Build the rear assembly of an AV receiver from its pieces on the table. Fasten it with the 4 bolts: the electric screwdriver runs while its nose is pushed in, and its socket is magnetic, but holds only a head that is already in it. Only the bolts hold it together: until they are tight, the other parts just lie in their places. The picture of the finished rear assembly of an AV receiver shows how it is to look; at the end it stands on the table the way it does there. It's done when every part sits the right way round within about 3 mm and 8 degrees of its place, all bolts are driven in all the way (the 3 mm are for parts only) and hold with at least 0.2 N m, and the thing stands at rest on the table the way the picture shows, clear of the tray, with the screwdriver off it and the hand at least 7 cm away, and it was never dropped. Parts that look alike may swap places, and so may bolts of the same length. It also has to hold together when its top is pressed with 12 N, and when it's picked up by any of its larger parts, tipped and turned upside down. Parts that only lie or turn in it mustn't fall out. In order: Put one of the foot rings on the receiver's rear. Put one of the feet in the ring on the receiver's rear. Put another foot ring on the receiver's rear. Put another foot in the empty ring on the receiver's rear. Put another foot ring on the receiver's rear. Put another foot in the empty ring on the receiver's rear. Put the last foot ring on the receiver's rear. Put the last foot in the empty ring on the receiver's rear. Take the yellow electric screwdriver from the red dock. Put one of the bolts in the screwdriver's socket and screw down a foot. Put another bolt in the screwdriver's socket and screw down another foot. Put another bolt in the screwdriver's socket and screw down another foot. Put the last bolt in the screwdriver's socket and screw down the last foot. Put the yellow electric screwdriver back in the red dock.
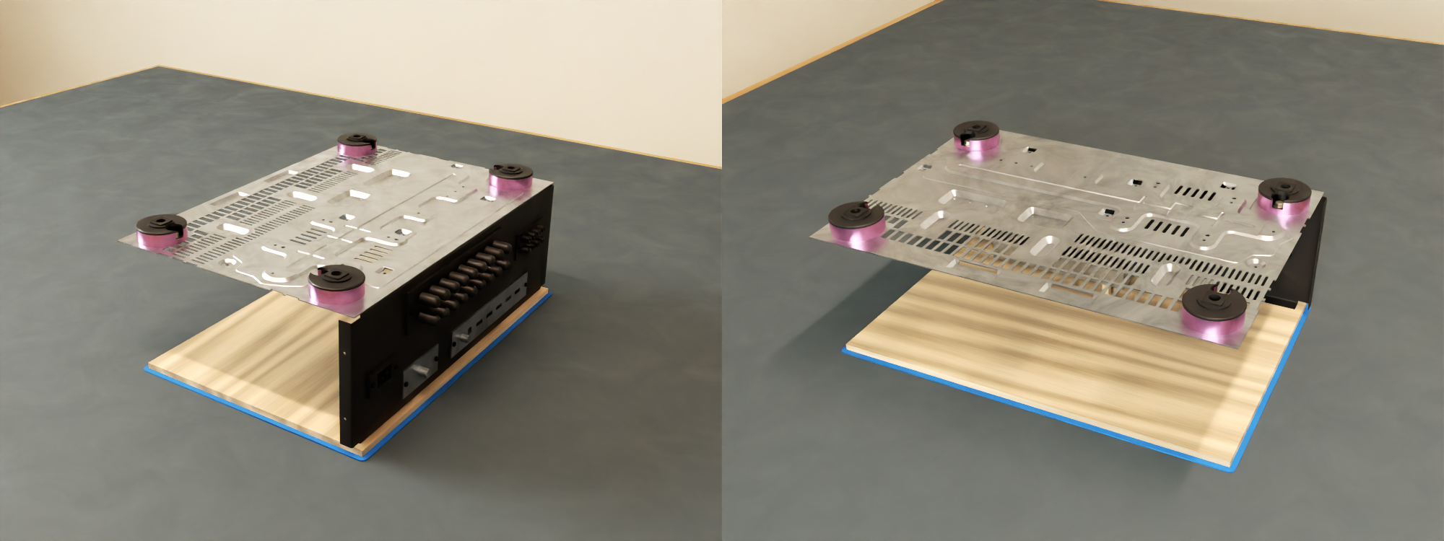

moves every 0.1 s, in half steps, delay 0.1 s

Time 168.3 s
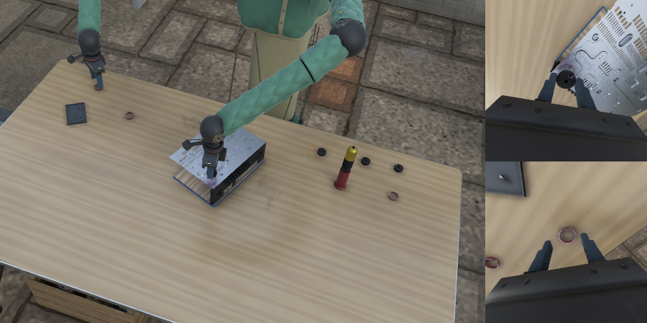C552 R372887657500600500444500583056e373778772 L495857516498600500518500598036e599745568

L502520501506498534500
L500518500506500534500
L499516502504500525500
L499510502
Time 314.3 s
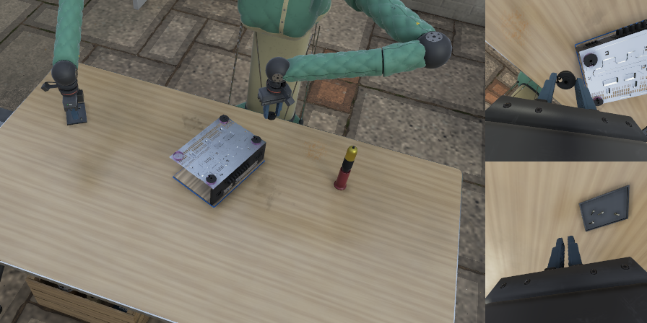C552 R363875594500600501489499599009e371768710 L547845575501600500404501471036e669758574

R473546569500554500500 L404504479499534502500
R481546553500540500500 L404506472499534502500
R494536523500516500500 L408502465499532502500e397510479
R502522507e504512474 L408504461499534502500
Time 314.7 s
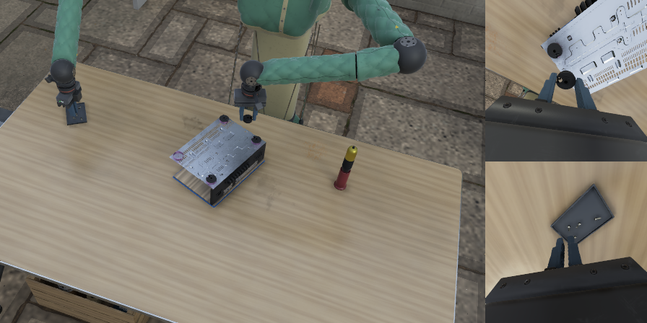C552 R357885607501600501527499596009e369771720 L525846570500600500400500497036e647759567

L406506459500534500500
R502494501499500502500 L408506455497532501500
L413510452497532501500
L414506453499532502500
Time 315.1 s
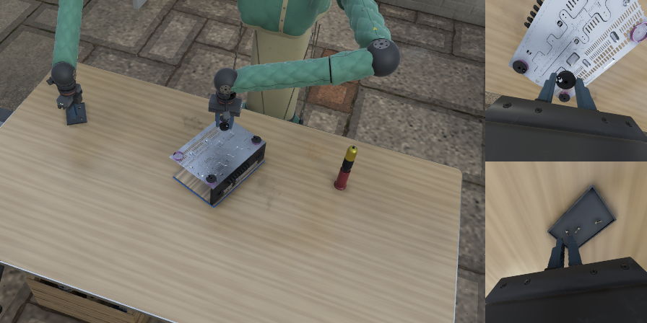C552 R357889608500600501528499596009e370771719 L503848561500600500403500522036e626760564

L410508453500534500500
R504496501 L410506453497534501500
L408506455497534501500
L411508456497532501500
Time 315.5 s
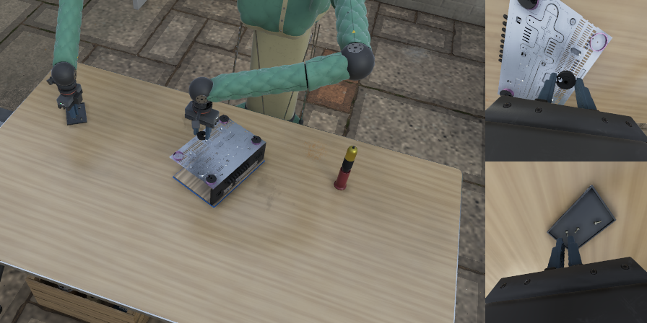C552 R357889608500600501529499596009e370771719 L483850551500600500411500546036e607764564

L418510460499532502500
L444518471499522502500
L477526486497508501500
L499520496
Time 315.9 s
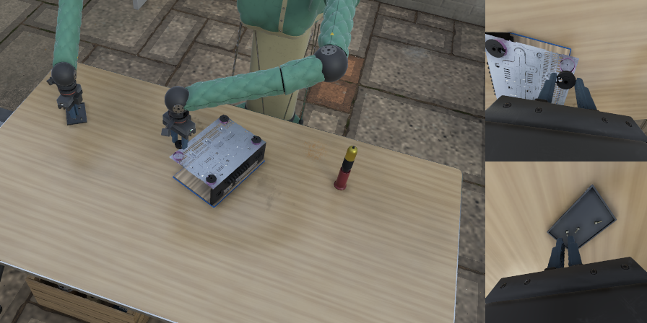C552 R357889608500600501528499596009e370771719 L466854542500600500423500564036e589770566

L504506501
L504498501500500500500
hold
hold
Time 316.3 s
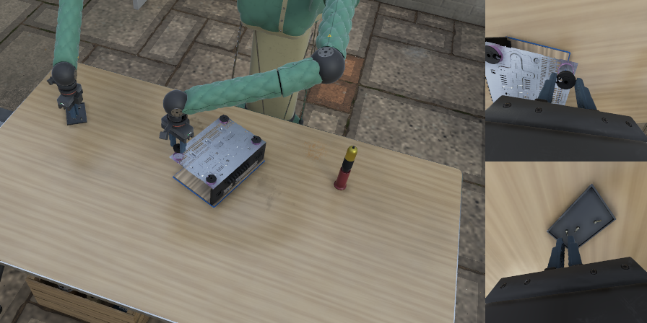C552 R357889608500600501528499596009e369771720 L465857542500600499424500564036e588771567

L501498503
hold
hold
hold
hold
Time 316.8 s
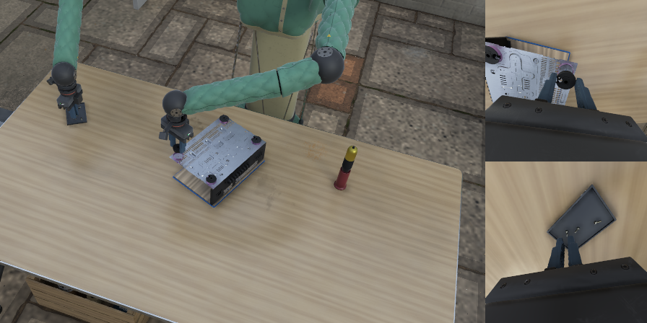C552 R357889608500600501528499596009e369771719 L465857542500600499424500564036e587772567

hold
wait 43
L502506501492500506500
L500518500482500515500
L502524501476500522500
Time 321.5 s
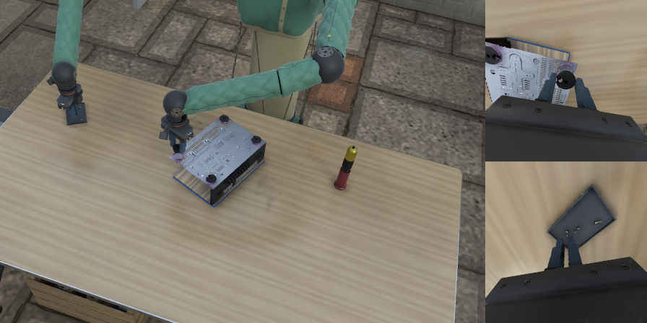C552 R357889608500600501528499596009e370771719 L465858542498600497424501564036e588772567

L502522501474500523500
L501516503482500517500
L503512503
L503508503500500500500
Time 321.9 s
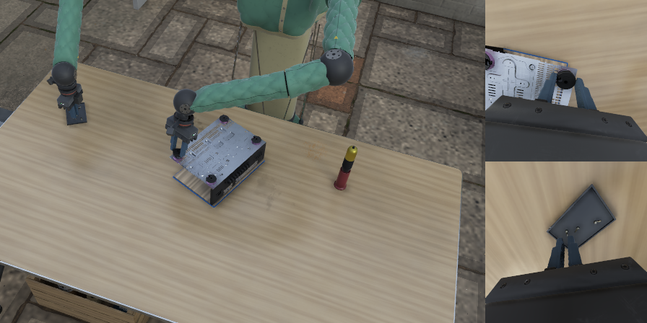C552 R357889608500600501528499596009e370771719 L465863542484597481423500564036e595772565

L504504506504500495500
L505500504511500491500
L506500502520500485500
L504502499523500482500
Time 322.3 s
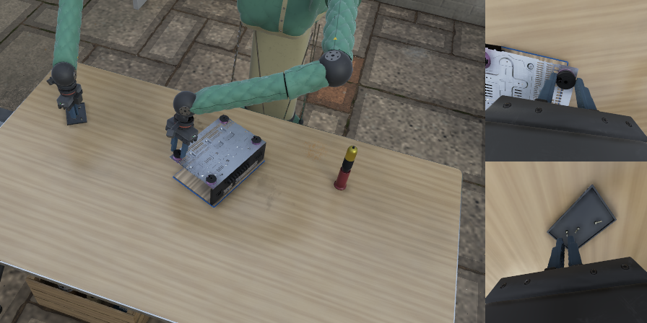C552 R357889608500600501528499596009e370771719 L465865542487598485424500564036e594774565

L502502501521500480500
L500500500515500486500
L500500500
hold
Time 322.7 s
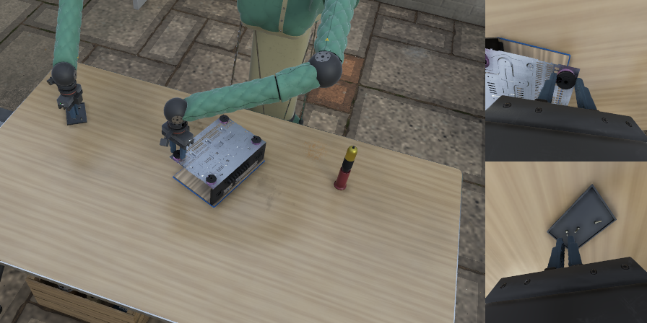C552 R357889608500600501528499596009e370771719 L465866542500600499423500564036e586776567

L504496501500500500500
hold
L502498501
hold
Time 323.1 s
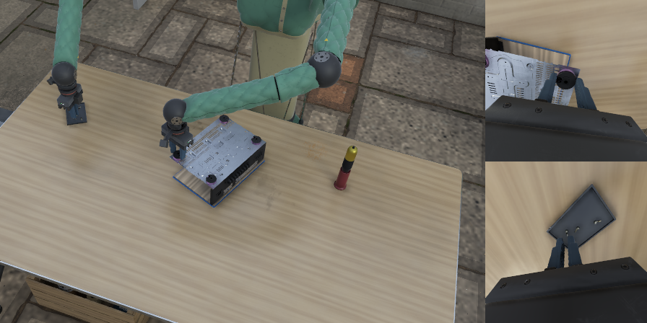C552 R357889608500600501528499596009e370771719 L465866542500600500423500564036e586777567

hold
hold
hold
hold
hold
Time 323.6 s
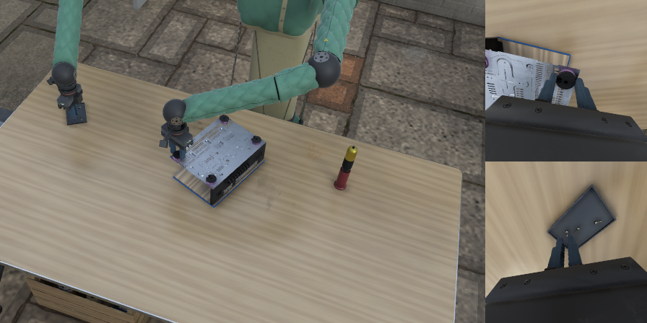C552 R357889608500600501528499596009e370771719 L465866542500600500423500564036e586777567

L502496501
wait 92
L504496501500500500520
hold
hold
hold
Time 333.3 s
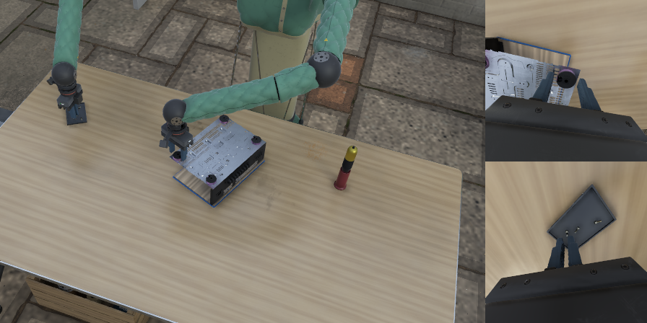C552 R357889608500600501528499596009e370771719 L465866541500600500423500564056e586777567

L501492503
L504474501
L512456502500500500514
L540442499500498500500
